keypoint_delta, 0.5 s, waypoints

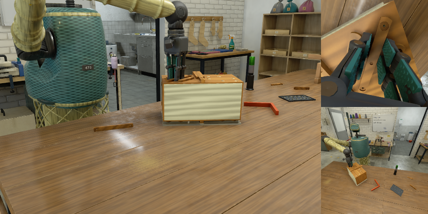R 59 197 1093, 0 100 0, -75 1 67, 22. Base. Camera 387, 0 29 96, 100 1 0

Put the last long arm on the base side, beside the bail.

R448472484515500478487500522
